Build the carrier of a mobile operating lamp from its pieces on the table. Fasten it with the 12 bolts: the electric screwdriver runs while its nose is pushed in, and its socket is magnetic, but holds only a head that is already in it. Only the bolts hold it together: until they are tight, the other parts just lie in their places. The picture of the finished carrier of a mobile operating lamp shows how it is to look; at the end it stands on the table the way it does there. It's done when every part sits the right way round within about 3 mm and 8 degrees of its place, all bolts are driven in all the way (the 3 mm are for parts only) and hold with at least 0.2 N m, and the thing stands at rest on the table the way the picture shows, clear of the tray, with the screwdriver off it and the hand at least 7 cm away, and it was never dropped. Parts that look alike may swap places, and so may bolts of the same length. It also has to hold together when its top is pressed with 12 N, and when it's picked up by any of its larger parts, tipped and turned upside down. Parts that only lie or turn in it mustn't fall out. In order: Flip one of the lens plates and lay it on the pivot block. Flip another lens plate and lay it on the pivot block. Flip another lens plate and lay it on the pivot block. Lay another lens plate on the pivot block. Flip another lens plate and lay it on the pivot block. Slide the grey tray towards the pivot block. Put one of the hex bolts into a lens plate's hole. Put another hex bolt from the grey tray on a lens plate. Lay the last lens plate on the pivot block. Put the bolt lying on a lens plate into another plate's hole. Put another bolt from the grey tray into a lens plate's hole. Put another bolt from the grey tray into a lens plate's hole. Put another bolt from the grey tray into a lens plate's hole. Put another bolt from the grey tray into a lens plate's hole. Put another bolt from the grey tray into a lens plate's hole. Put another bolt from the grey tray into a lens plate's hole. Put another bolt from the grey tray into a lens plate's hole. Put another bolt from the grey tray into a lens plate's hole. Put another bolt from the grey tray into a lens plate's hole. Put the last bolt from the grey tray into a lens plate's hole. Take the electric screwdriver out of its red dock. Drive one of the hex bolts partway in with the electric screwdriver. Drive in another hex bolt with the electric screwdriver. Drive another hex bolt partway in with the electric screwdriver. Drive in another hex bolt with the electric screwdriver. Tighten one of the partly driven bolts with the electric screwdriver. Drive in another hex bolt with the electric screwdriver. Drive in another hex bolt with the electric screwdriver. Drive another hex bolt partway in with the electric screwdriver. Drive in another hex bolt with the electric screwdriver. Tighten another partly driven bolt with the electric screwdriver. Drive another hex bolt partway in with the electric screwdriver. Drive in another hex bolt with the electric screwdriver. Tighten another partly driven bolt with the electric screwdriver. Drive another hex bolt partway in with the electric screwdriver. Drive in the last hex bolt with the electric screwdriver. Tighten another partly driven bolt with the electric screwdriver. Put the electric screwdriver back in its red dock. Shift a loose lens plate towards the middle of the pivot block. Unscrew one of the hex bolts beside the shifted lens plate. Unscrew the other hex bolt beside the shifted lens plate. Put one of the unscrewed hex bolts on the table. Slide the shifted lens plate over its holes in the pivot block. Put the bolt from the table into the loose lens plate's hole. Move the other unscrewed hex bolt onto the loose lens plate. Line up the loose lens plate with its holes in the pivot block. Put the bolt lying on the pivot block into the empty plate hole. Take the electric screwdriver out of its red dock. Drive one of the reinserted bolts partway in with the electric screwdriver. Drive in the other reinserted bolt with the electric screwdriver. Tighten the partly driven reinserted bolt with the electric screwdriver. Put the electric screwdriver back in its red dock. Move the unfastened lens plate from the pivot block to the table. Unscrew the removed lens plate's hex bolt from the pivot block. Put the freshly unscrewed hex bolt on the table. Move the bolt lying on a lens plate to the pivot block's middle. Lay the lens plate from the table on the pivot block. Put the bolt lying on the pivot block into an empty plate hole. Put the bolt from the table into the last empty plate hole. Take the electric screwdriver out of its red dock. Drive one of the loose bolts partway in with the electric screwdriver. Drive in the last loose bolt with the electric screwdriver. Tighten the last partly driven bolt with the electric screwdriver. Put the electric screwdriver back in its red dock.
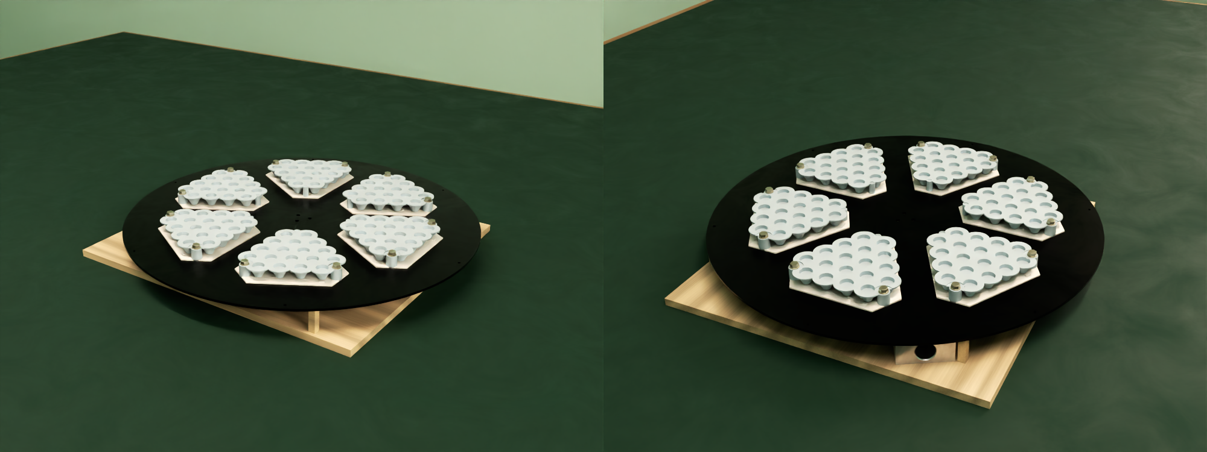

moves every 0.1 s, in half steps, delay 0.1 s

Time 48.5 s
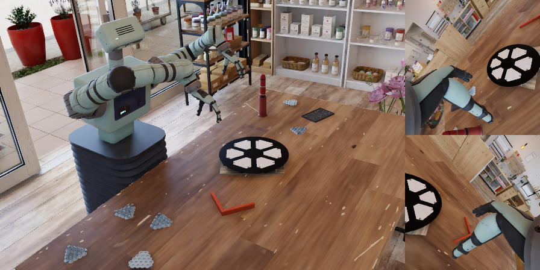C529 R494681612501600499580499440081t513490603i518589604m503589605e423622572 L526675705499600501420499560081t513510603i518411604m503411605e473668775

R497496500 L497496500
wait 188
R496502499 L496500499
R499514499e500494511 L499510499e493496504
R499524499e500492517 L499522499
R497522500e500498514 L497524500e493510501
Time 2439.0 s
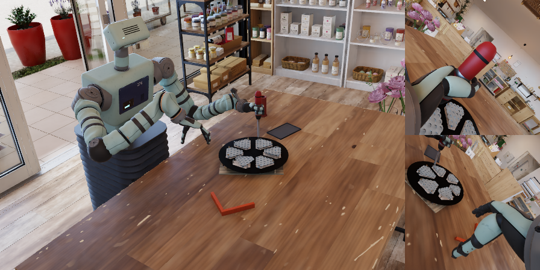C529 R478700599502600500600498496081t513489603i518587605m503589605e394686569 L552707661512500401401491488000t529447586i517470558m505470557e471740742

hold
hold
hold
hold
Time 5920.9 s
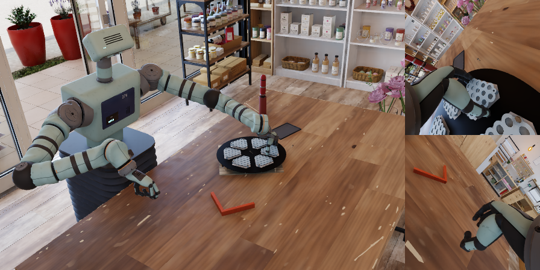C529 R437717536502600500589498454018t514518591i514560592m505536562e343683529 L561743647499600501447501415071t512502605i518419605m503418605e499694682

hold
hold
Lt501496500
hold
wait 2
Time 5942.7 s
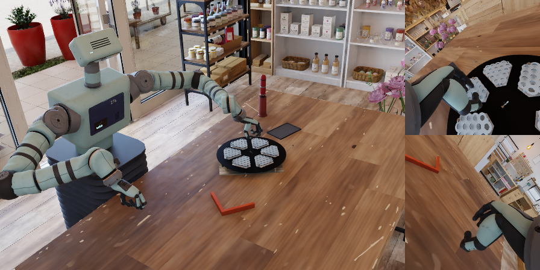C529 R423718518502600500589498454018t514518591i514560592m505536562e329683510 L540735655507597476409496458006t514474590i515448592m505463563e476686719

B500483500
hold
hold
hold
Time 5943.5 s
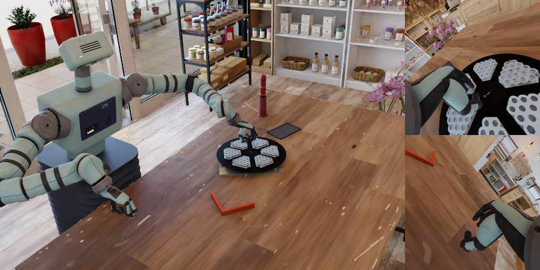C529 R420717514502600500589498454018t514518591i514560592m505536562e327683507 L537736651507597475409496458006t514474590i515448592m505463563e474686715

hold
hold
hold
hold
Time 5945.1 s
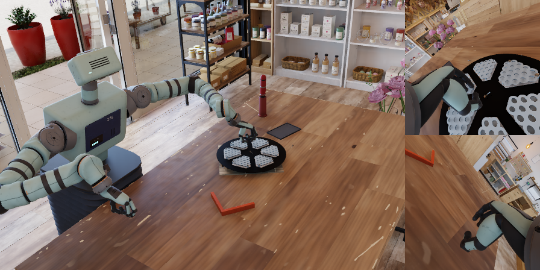C529 R420717514502600499589498454018t514518591i514560592m505536562e328686504 L537736651507597475409496458006t514474590i515447592m505463563e476688717

L497498500
hold
hold
hold
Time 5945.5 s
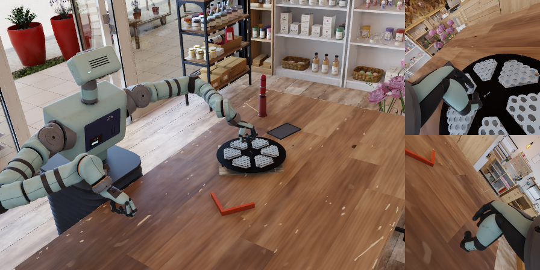C529 R420717514502600500589498454018t514518591i514560592m505536562e328686504 L537736651507597475409495458006t514474590i515447592m505463563e476688717

hold
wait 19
L499498501
L499502501
L497508500
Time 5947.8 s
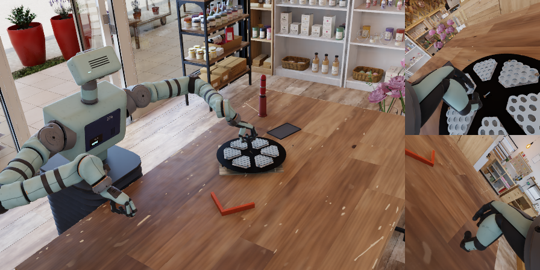C529 R420717514502600500589498454018t514518591i514560592m505536562e328686504 L537736651507597475409495458006t514474590i515447592m505463563e476688717

L499516499
L501524499
L500522500
L499512499
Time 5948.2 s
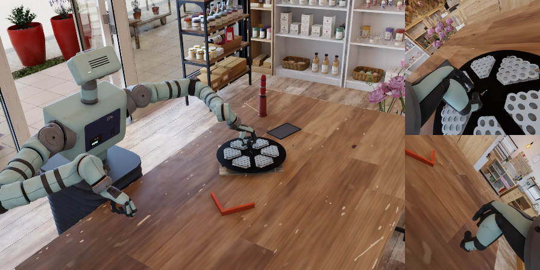C529 R420717514502600500589498454018t514518591i514560592m505536562e328686504 L538741651506597475409495458006t514474590i515447592m505463563e476692716

L497504500
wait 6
L499496501
hold
hold
hold
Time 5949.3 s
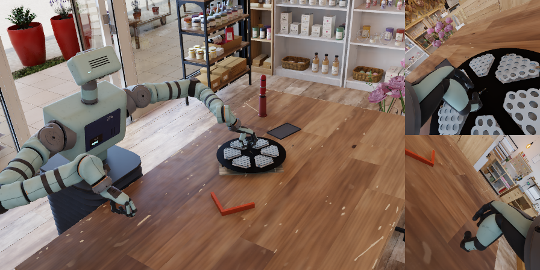C529 R420717514502600500589498454018t514518591i514560592m505536562e328686504 L537742651507597475409495458006t514474590i515447592m505463563e476692716

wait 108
L499498499500496500500
L500500497500492500500
L500504494500490500500
L501504493500490500500
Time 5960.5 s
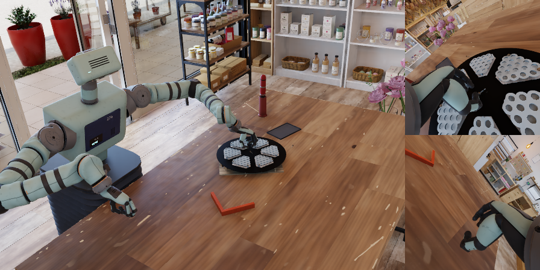C529 R420717514502600500589498454018t514518591i514560592m505536562e328686504 L538743650508597476412495454006t514474590i515447592m505463563e477694714

L501504496501488499500
L501504496500486500500
L501504496500488500500
L500504494500492500500
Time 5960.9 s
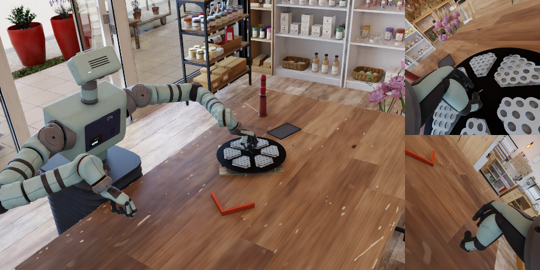C529 R420717514502600500589498454018t514518591i514560592m505536562e328686504 L538745649510597477416495445006t514474590i515447592m505463563e478697711

L500504497500496500500
L499506499
L497508500
L496506501
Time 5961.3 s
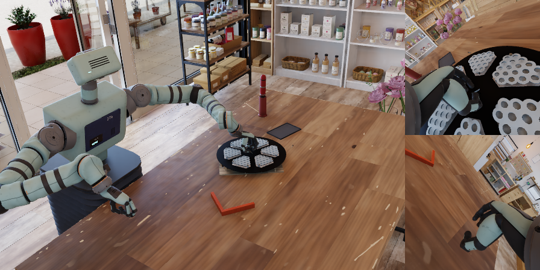C529 R420717514502600500589498454018t514518591i514560592m505536562e328686504 L539747648510597477417495444006t514474590i515447592m505463563e479699710

L496506501
L497508500
L499506501
L497496500
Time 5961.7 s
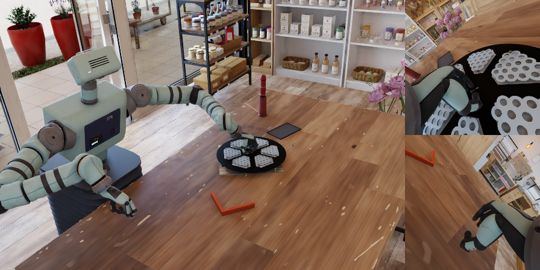C529 R420717514502600500589498454018t514518591i514560592m505536562e328686504 L538748648511597477417496444006t514474590i515448591m505463563e478700710

hold
hold
hold
L499496501
Li500499500
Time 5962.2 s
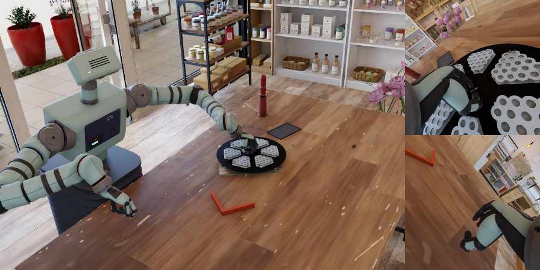C529 R420717514502600500589498454018t514518591i514560592m505536562e328686504 L538748648510597477417495444006t514474590i515448592m505463563e478699710

L499498501
L499502501
L499502501t500499500i500501500
L499502501t500496499i500503499m500500499
Lt501494498i501505498m500500497
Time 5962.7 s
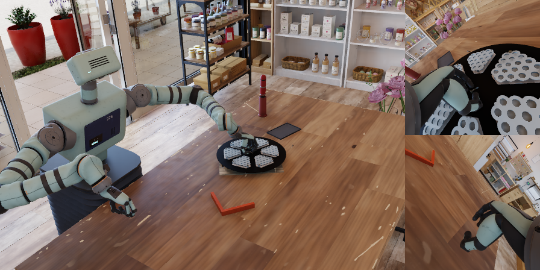C529 R420717514502600500589498454018t514518591i514560592m505536562e328686504 L538748648510597477417496444005t515473590i515448591m505463562e478700710

Lt501494498i501505498
Lm500500497
Li500502500m500500497
Lt500498500i500502500
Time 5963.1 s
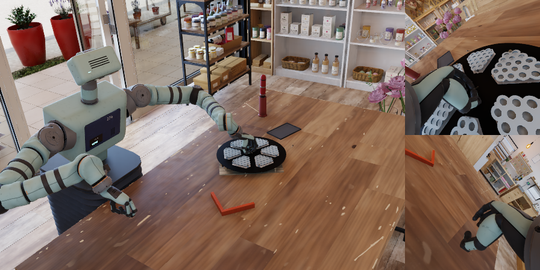C529 R420717514502600500589498454018t514518591i514560592m505536562e328686504 L538749648510597477417495444000t515468588i516453589m505463559e478700710

Lt500498500i500502500m500500497
Lt500497500i500502500
Lt500499500i500501501m500500497
Lm500499498
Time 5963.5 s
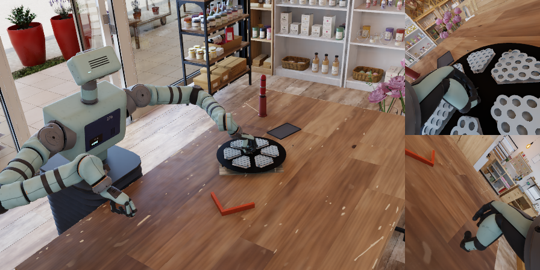C529 R420717514502600500589498454018t514518591i514560592m505536562e328686504 L538748648510597477417495444000t515466588i516454589m505463556e478700710

Lm500499499
Lt500499500m500500501
hold
Li500501500
Lm500500501
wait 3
L500494500
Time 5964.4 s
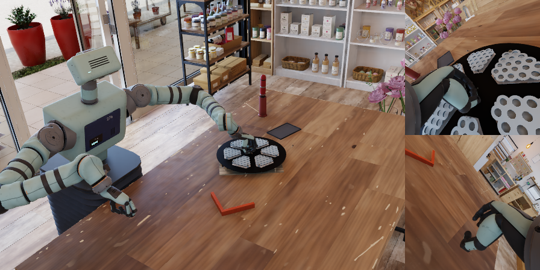C529 R420717514502600500589498454018t514518591i514560592m505536562e328686504 L538748648510597477417495444000t515466589i516455589m505463556e478700710

L499488499m500500499
L499484499504502501500i500501500
L500484500508506503500
L501486501510510504500t499500500
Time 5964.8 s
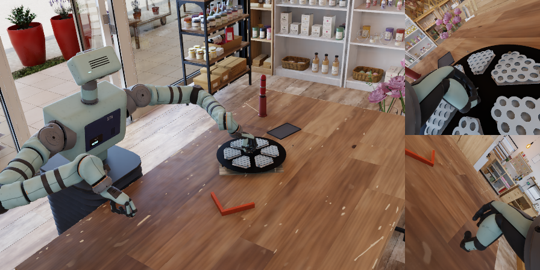C529 R420717514502600500589498454018t514518591i514560592m505536562e328686504 L538746648509597479417496445000t515466589i516455590m505463555e479699709

L504490501511510506500m500500501
L504492501513510507500
L503492500513512507500
L503492497513512507500m500500501
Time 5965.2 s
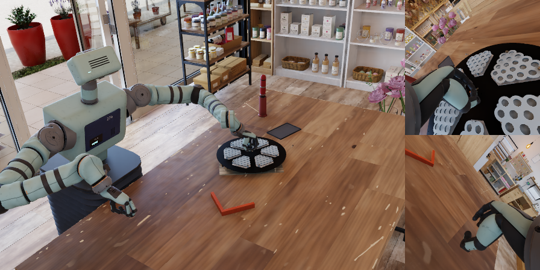C529 R420717514502600500589498454018t514518591i514560592m505536562e328686504 L540745648503599488413496452000t515466589i516455590m505463556e481698707

L504492499513512507500t500500501
L504492499513512507500
L503492497513512507500
L501492499511512506500t501499500i500501500
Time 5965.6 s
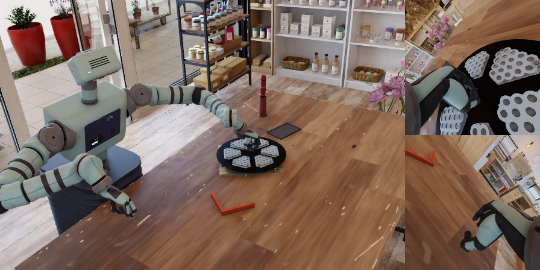C529 R420717514502600500589498454018t514518591i514560592m505536562e328686504 L541744648496600498409495460000t515467590i516455590m505463556e482697703

L503492500511510506500t500499500
L503494500513510507500
L503494500513512507500
L501494499513512507500m500500501
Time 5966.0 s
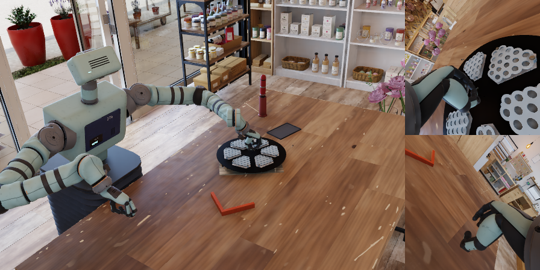C529 R420717514502600500589498454018t514518591i514560592m505536562e328686504 L542743647491599508406494467000t515467590i516455591m505463556e484697700

L504492499513512507500t500499499
L504490499513512504500
L501492499514512503500
L500494497514512503500
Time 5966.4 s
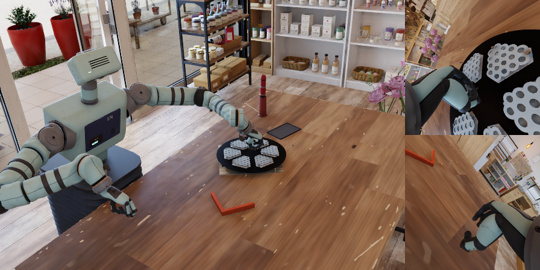C529 R420717514502600500589498454018t514518591i514560592m505536562e328686504 L543742647487597519403492475000t515466590i516455591m505463557e485697697

L500494497514510503500
L501492499514510503500
L501492499514512503500t500499500
L500494497514512503500
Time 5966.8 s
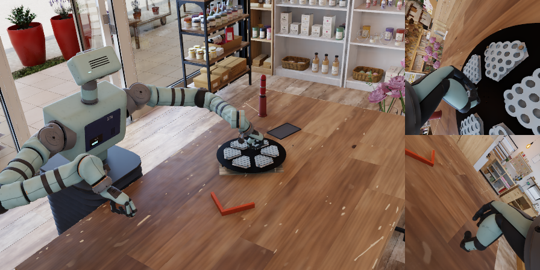C529 R420717514502600500589498454018t514518591i514560592m505536562e328686504 L544741646487594531402492483000t515466590i516455591m505463557e486697693

L500494500514512503500
L500492500513512502500
L500492500513512502500
L501492499514512503500
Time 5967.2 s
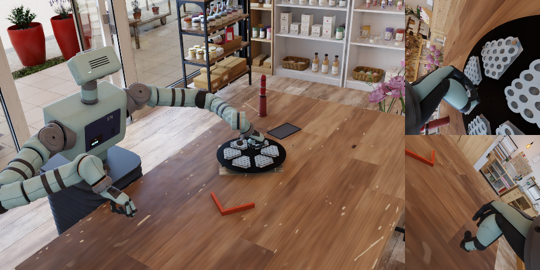C529 R420717514502600500589498454018t514518591i514560592m505536562e328686504 L544740646488590541401491491000t515466590i516455591m505463557e487697691

L501492499514512503500
L501494499514510503500
L501494499516510502500
L500492500516512502500
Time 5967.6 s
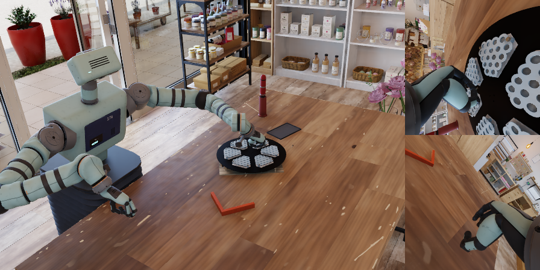C529 R420717514502600500589498454018t514518591i514560592m505536562e328686504 L545739646490585552401489498000t515466590i516455591m505463557e488697688

L500492500513512502500
L499492499514512500500
L499494499514512500500
L500494500514512500500
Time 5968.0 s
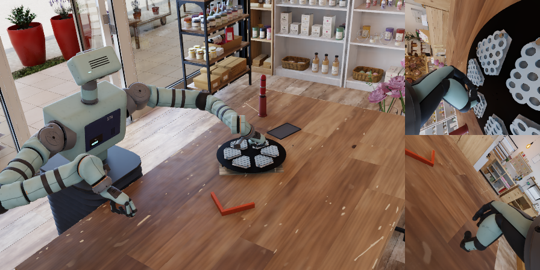C529 R420717514502600500589498454018t514518591i514560592m505536562e328686504 L546738645494578562401488506000t515466590i516455591m505463557e488697686

L503494500514512497500
L501494499514512497500
L501494499514510497500
L501494499514510497500
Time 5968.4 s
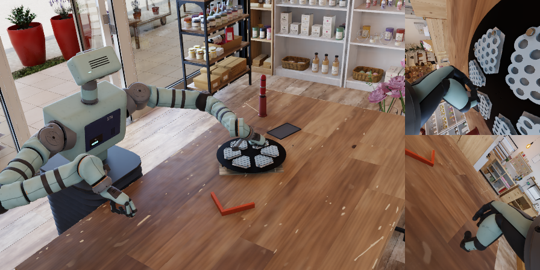C529 R420717514502600500589498454018t514518591i514560592m505536562e328686504 L547737645501571571402488514000t515466590i516455591m505463557e488698685

L501492499516512499500
L500492500514512500500
L501494501513512499500
L500496503514512497500
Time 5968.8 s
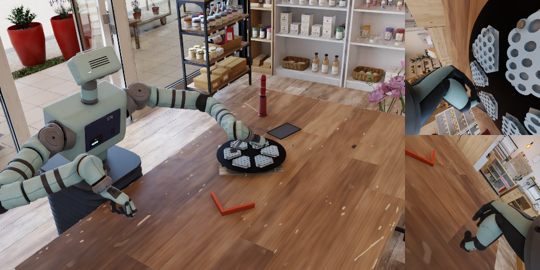C529 R420717514502600500589498454018t514518591i514560592m505536562e328686504 L548736644508562578403486521000t515466590i516455591m505463557e488697684

L499494501514512497500
L500494500514512497500
L501494499513510499500
L503494497513510499500
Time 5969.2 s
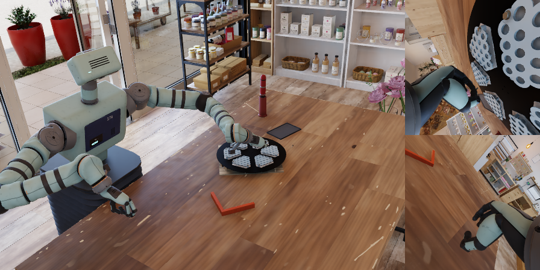C529 R420717514502600500589498454018t514518591i514560592m505536562e328686504 L548735644517553583405486528000t515466590i516455591m505463557e488698684

L509494494510506499500
L521490490506502500500
L531488489503500500500
L534490486501498499500
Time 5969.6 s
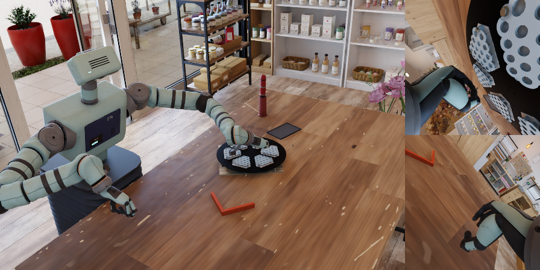C529 R420717514502600500589498454018t514518591i514560592m505536562e328686504 L552734642520547586406483531000t515466590i516455591m505463557e489697679

L536490485499496499500
L536490485499496499500
L536492485500496500500
L533494485i500501500
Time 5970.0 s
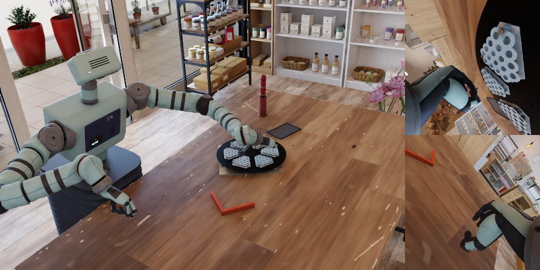C529 R420717514502600500589498454018t514518591i514560592m505536562e328686504 L561732639517547587405484527000t515466590i516455591m505463557e490696669

L527500488499498499500
L517514492
L507526496
L501530499
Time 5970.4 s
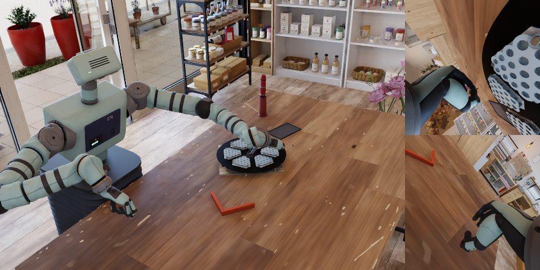C529 R420717514502600500589498454018t514518591i514560592m505536562e328686504 L566735636515547587405484525000t515466590i516455591m505463557e489697661

L499528501
L497518503
L497508503
hold
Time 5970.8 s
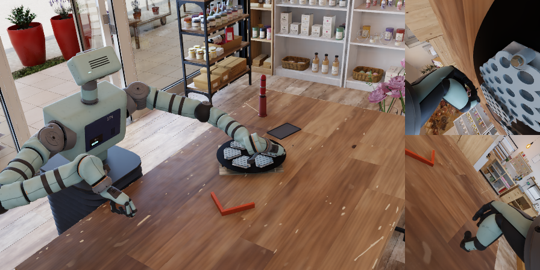C529 R420717514502600500589498454018t514518591i514560592m505536562e328686504 L567740636515547587405484526000t515466590i516455591m505463557e488699660

hold
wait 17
L497498503
L497500503499500504500
L497500503497502506500
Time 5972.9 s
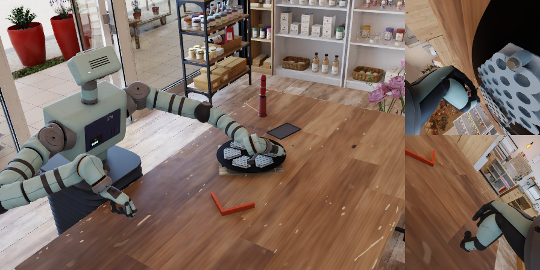C529 R420717514502600500589498454018t514518591i514560592m505536562e328686504 L567741636515547587405483526000t515466590i516455591m505463557e488699660

L499498504494504508500
L500498506494504511500
L500498506494502508500
L499500504497502506500
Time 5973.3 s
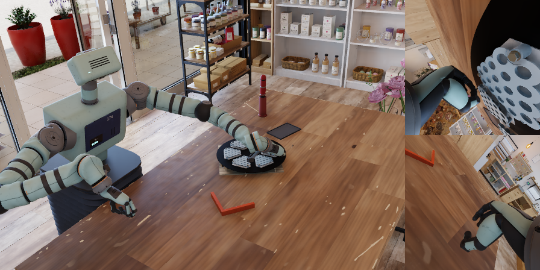C529 R420717514502600500589498454018t514518591i514560592m505536562e328686504 L567742636514551585407478529000t515466590i516455591m505463557e489698661

hold
L496496501
hold
hold
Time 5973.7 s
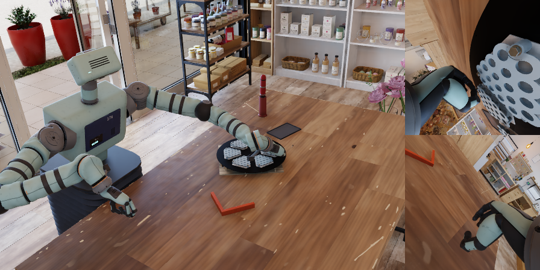C529 R420717514502600500589498454018t514518591i514560592m505536562e328686504 L567742637514552584407476530000t515466590i516455591m505463557e489698662

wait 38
Li500501499
hold
hold
hold
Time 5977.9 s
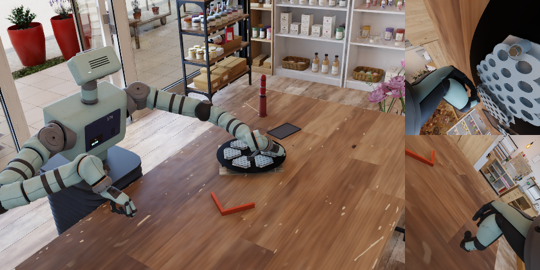C529 R420717514502600500589498454018t514518591i514560592m505536562e328686504 L567742637514552584407476530000t515466590i516455591m505463557e489698662

hold
hold
hold
hold
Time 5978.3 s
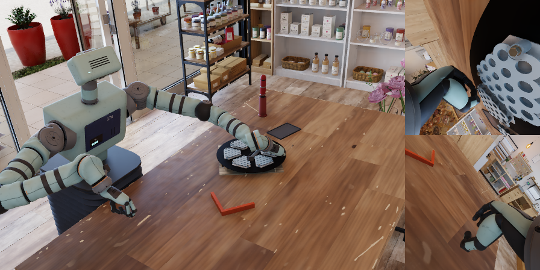C529 R420717514502600500589498454018t514518591i514560592m505536562e328686504 L567742637514552584407476530000t515466590i516455591m505463557e489698662

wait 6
L499498501
Li500501500
L499498501
hold
hold
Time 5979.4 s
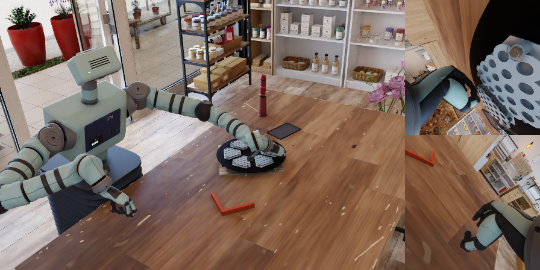C529 R420717514502600500589498454018t514518591i514560592m505536562e328686504 L567742636514552584407476530000t515466590i516455591m505463557e489698661

hold
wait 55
L494496503
hold
hold
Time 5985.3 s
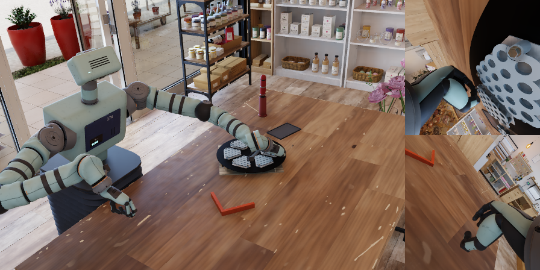C529 R420717514502600500589498454018t514518591i514560592m505536562e328686504 L567742637514552584407476530000t515466590i516455591m505463557e489698662

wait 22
Li500502499
hold
hold
hold
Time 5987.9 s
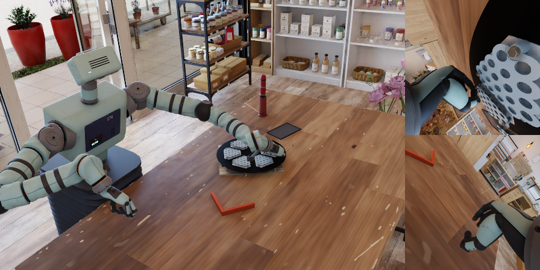C529 R420717514502600500589498454018t514518591i514560592m505536562e328686504 L567742637514552584407476530000t515466590i516456591m505463557e489698662

hold
hold
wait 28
L497498503
L499498504
